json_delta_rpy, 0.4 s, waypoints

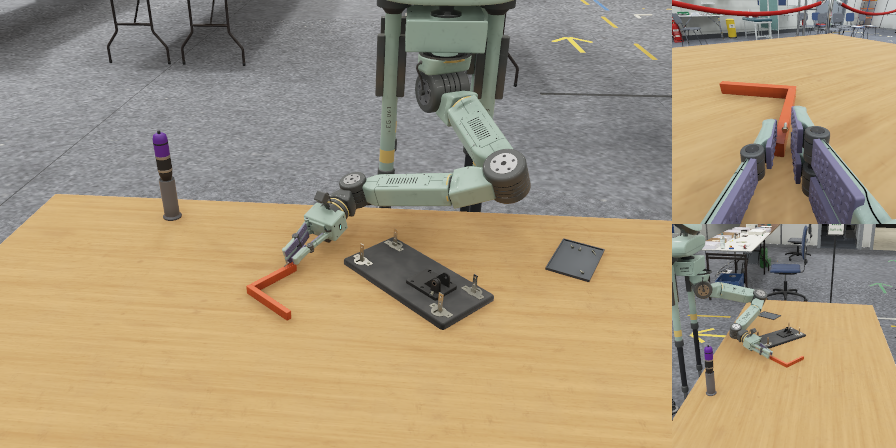R 676 -328 35, 83 -49 -26, -51 -86 0, 13. Base. Camera 1839 -107 788, -86 -9 -50, -10 99 -1

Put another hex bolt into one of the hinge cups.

{"arm": {"position": {"x": 7.0, "y": -4.8, "z": -2.2}, "rotation": {"roll": 0.0, "pitch": 0.0, "yaw": -0.9}}, "base": {"forward": 0.0, "left": -0.1, "turn_left": 0.0}}
